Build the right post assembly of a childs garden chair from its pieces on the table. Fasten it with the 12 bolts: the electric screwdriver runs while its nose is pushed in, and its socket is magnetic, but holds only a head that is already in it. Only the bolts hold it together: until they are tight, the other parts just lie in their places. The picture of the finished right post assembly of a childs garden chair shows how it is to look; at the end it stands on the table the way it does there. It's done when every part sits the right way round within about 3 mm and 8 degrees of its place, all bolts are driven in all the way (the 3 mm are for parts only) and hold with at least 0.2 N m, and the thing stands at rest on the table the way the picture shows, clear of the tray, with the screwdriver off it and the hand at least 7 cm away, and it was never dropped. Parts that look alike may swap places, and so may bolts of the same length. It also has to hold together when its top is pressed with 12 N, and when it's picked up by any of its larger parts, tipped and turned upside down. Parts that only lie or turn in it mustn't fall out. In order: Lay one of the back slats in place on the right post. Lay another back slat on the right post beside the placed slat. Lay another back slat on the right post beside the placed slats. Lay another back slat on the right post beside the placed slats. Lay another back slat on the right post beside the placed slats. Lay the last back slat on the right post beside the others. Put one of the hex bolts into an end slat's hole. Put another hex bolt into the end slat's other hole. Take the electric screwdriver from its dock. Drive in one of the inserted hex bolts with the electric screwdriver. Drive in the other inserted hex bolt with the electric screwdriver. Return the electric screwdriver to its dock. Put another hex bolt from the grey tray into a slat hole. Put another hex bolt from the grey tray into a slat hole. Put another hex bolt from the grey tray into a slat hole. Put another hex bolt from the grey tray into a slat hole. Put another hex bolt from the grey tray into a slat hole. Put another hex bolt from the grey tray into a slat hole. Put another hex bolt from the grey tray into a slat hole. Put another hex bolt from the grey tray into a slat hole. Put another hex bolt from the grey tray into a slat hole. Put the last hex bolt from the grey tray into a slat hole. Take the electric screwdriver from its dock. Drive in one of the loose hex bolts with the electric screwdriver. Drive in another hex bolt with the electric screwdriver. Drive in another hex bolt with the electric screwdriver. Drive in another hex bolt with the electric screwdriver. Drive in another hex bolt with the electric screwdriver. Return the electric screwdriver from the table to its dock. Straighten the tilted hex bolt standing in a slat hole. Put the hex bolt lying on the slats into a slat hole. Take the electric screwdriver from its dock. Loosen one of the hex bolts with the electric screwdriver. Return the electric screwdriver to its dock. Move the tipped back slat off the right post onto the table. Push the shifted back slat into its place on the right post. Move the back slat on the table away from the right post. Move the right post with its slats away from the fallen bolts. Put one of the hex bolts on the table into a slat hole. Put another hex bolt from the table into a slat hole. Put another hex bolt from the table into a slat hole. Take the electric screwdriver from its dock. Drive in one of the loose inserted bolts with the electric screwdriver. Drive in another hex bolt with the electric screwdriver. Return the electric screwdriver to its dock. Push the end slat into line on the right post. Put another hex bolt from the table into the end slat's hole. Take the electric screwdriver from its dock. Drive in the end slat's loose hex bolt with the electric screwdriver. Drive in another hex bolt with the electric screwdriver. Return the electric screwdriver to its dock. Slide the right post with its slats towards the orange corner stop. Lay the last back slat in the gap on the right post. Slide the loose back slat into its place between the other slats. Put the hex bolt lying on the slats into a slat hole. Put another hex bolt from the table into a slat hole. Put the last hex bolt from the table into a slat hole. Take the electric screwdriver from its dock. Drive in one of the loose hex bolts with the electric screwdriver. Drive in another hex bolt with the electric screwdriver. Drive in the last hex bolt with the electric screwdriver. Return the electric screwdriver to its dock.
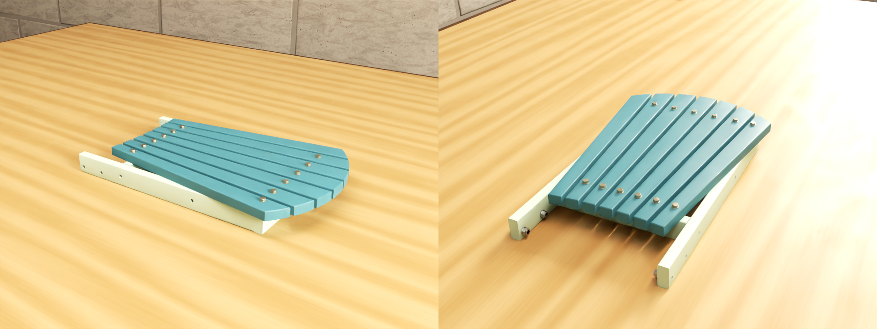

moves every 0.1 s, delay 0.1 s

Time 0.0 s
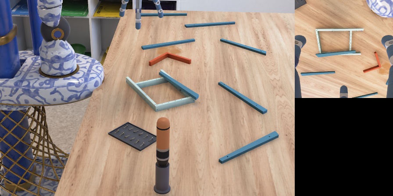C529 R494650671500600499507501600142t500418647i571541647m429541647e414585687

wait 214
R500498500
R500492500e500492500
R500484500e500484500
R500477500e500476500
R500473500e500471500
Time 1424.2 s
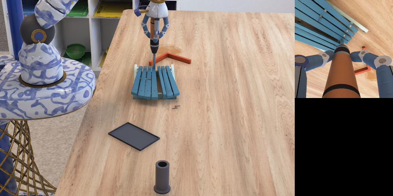C529 R508683707493600503496497600029t500473645i519510643m483509642e468586646

Rt501520491
Rt501520491
Rt501519492
Rt501519491m513491492
Rt501519491
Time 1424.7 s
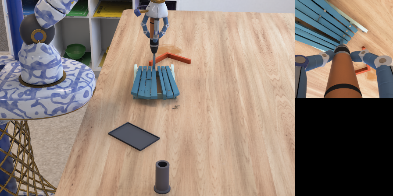C529 R508683707493600503496497600029t500473645i519509643m484509642e468586646

Rt501519491i482488489
Rt501520491
Rt501520491i483489490
Rt501520491
Rt501520491
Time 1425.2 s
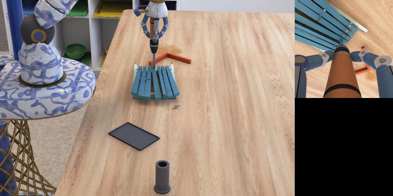C529 R508683707493600503496496600029t500472645i519510643m483509642e468586646

Rt501520491
Rt501520491
Rt501520491m513491492
Rt501520492i483488490
Rt501520491
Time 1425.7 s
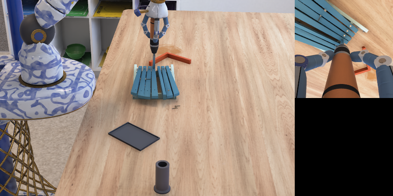C529 R508683707493600503496497600029t500472645i519509643m483508642e468586646

Rt501519492
Rt501520491
Rt501520491
Rt501520491
Rt501520491
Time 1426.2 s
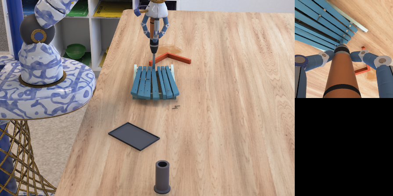C529 R507683707493600503496497600029t500472645i519510643m483508642e468586646

Rt501520491
Rt501520491
Rt501520491
Rt501520491
hold
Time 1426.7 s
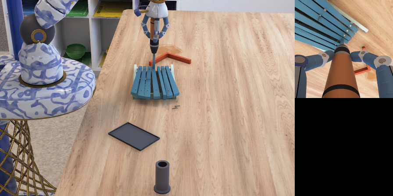C529 R508683707493600503496496600029t500473644i519510644m483509642e468586646

Rt501519492
Rt501519492i483486489
Rt501519492
Rt501519492
Rt501519492
Rt501519492
Rt501519492
Rt501519492
Rt501519492
Rt501519492m513491493
Rt501519492
Rt501519492
Rt501519492
Rt501519492
Rt501519491
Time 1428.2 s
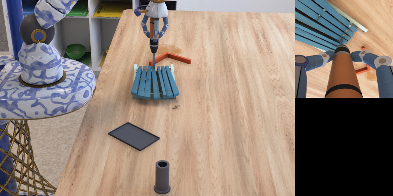C529 R508683707493600503496496600029t500473645i519510644m483509642e468586646

Rt501519491
Rt501519491
Ri482486488
hold
hold
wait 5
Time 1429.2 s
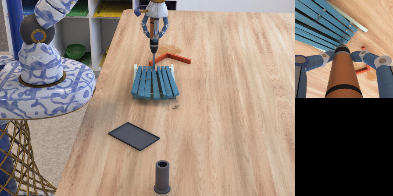C529 R508683707493600503496496600029t500473644i519510644m483509642e468586646

hold
Rt501519492
Rt501519492
Rt501519492
Rt501519492
Rt501519492
Rt501518492
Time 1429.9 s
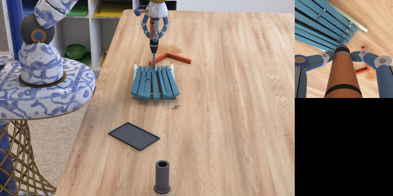C529 R508683707493600503496497600029t500473645i519510644m483508642e468586646

Ri483486489
R499500501t501520491m514492492
Rt501520491
Rt501520491i483487489
Rt501520491
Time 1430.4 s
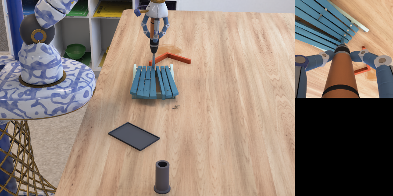C529 R508683707493600503496497600029t500473645i519509643m483508642e468586646

Rt501520491
Rt501520491
Rt501520491
Rt501520491i482488489
Rt501520491
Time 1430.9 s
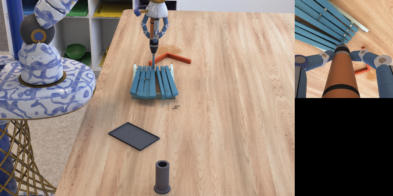C529 R508683707493600503496497600029t500473645i520509643m484508642e468586646

Rt501520491
Rt501520491
hold
Rm512491493
Rt501519492
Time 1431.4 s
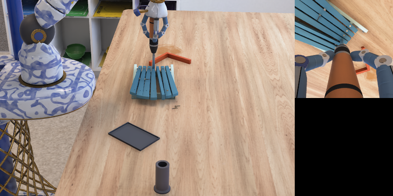C529 R507683707493600503496496600029t500473645i520510644m484509642e468586646

Rt501519492
Rt501519492
hold
Rt501519491
Rt501519491i481487488
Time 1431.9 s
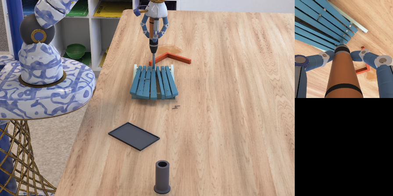C529 R507683708493600503496496600029t500473645i520510644m484508642e468586646

Rt501519491
Rt501519492
Rt501519492
Rt501519492
Rt501520491
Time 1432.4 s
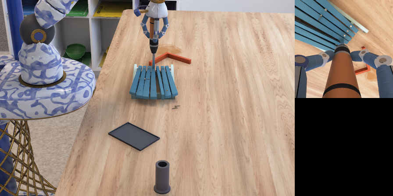C529 R508683707493600503496496600029t500473645i519510643m483508642e468586646

Rt501520491i482487489
Rt501520491
Rt501520491
Rt501520491m514493493
Rt501519491m515492492
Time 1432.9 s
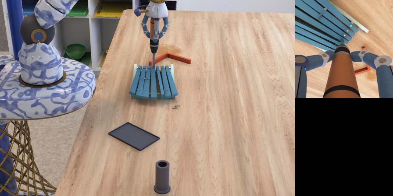C529 R508683707493600503496497600029t500473645i519509643m482508642e468586646

Rt501519491
Rt501519491
Rt501519491
Rt501520491
Rt501520491
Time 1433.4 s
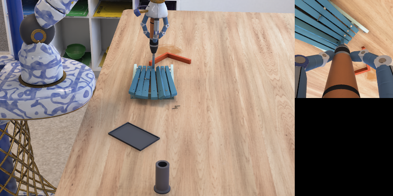C529 R507683707493600503496496600029t500473645i519509643m483508642e468586646

Rt501520491
Rt501520491i482489489
Rt501519491
R501502501t501519491
R501505501t501519491
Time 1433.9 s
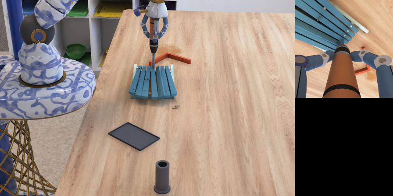C529 R507683707493600503496496600029t500473645i519509643m483508642e468586646

R501507501t501519492i482489490
R501509501t501519492
R501509501t501518492i479491489
R500509501t501518492i475496489m508485493
R500510502t500517493m509486493
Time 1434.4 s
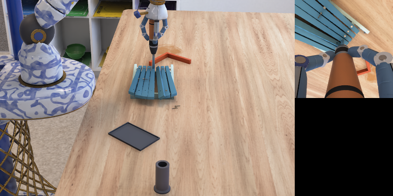C529 R508685707493600503495497600031t500474644i526499643m490515641e469586646

R499512503i476503491
hold
R501513501
hold
R502514501
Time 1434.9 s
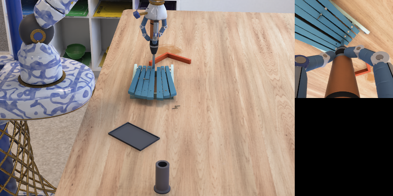C529 R507685707494600503495497600029t500474644i522496641m491518641e468586646

hold
hold
hold
hold
hold
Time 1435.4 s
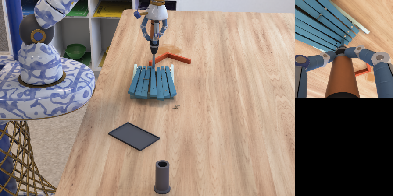C529 R507685707493600503496496600029t500475644i522498641m490518641e469587646

Rm509483492
R501513502
hold
R501514502
hold
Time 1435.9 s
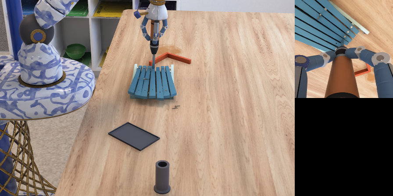C529 R507685707493600504496496600029t500475644i521499642m489518642e469587646

hold
hold
hold
hold
hold
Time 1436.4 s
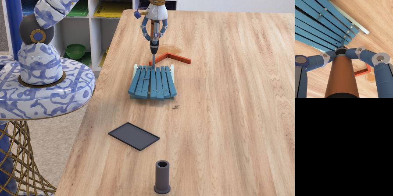C529 R507685707493600503496496600029t500475644i521500642m489517642e469587646

hold
Re499501507
hold
Rm511483491
hold
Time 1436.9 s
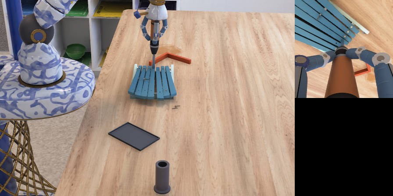C529 R507685707493600504496496600029t500474644i521501642m489517642e468586647

hold
hold
hold
hold
hold
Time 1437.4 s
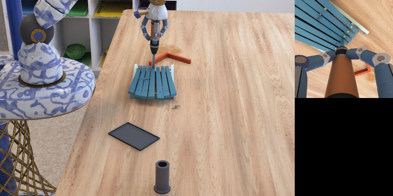C529 R507685707493600504496496600029t500474644i521501642m489517642e468586647

hold
hold
hold
hold
hold
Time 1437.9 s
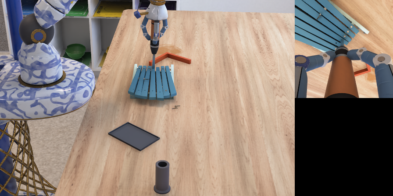C529 R508685707493600504496496600028t500474645i520504642m489517642e468586647

hold
hold
hold
hold
hold
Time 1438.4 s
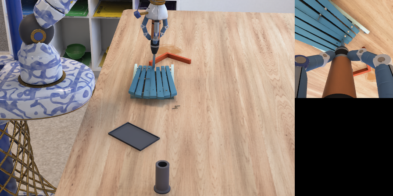C529 R508685707494600504496496600028t500473645i519505642m488516642e468586647

Rt500518492
hold
hold
hold
hold
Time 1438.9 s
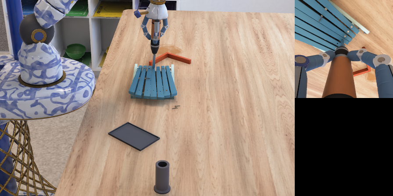C529 R508685707494600503496497600028t500473645i519505642m488516642e468586648

hold
hold
hold
hold
hold
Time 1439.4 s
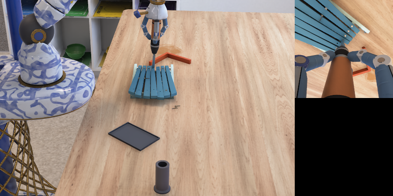C529 R508685707494600503496496600028t500473645i518506642m488516642e468586647

hold
hold
hold
hold
hold
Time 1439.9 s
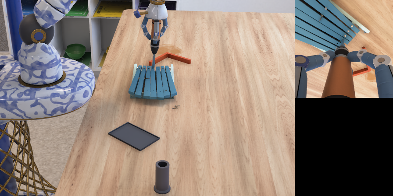C529 R508685707494600503496496600028t500473645i518506642m488516642e468586647

hold
Ri483494491
hold
hold
hold
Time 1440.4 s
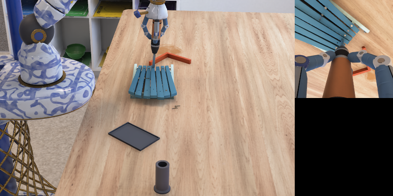C529 R508684708494600504496496600027t500474645i517507642m487517642e468586647

hold
hold
hold
hold
hold
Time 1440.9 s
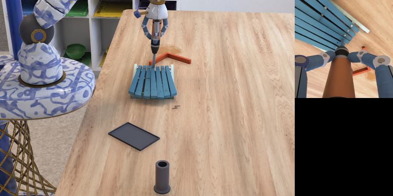C529 R508684708494600504496496600027t500474645i517507642m487517642e468586647

hold
hold
hold
hold
hold
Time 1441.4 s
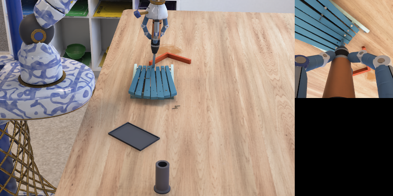C529 R508684708494600504496496600027t500474645i516507642m487517642e468586647

hold
hold
hold
hold
hold
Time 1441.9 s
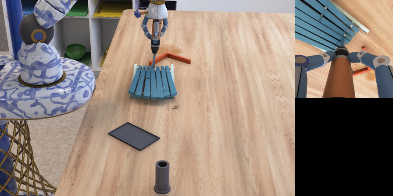C529 R508684708494600503496496600027t500474645i516507642m487517642e468586647

hold
hold
hold
hold
hold
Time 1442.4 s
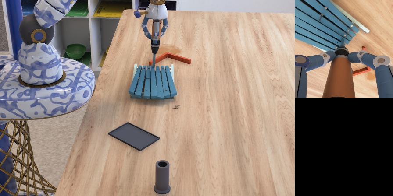C529 R508684708494600504496496600027t500474645i516507642m487517642e468586647

hold
hold
hold
hold
hold
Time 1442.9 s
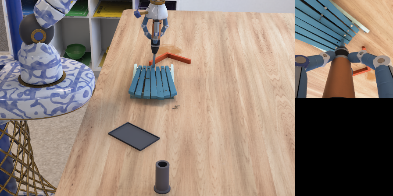C529 R508684708494600504496496600027t500474645i516507642m487517642e468586647

hold
hold
hold
hold
hold
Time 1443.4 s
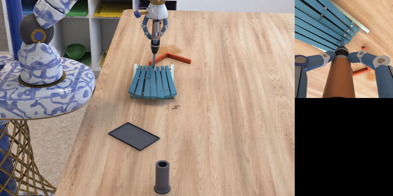C529 R508684708494600504496496600027t500474645i516507642m487517642e468586647

hold
hold
hold
hold
hold
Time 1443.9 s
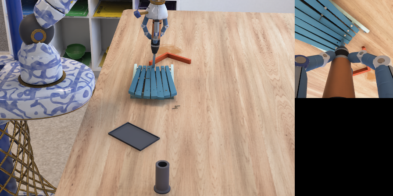C529 R508684708494600504496496600027t500474645i516507642m487517642e468586647

hold
hold
hold
hold
hold
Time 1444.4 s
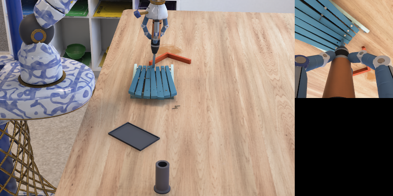C529 R508684708494600504496496600027t500474645i516507642m487517642e468586647

hold
hold
Rt500513495i488495494m510487494
Rt500505498i496498498m503495498
Rt500499500i501500500m499500500
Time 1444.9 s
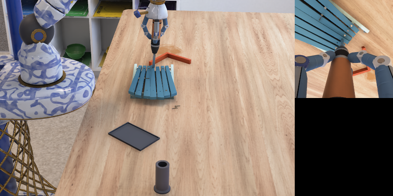C529 R508684708494600503496496600028t500474645i516507642m487517642e468586648

Rt500499500i501500500m499500500
Rt500498500i501501500m498500500
Rt500498500i501501500m498500500
Rt500494500i507505501m492502501
Rt500492501i513509503m485504503
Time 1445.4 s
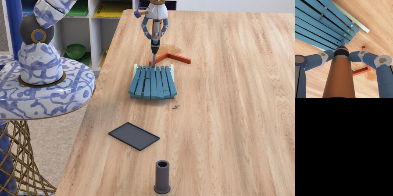C529 R508684708494600504496496600033t500471645i519508642m485519642e468586647

Ri512509503m486501503
Ri508506503m490499503
Rt500498501m494498502
Rm497499501
R499516499500499501500i501501500
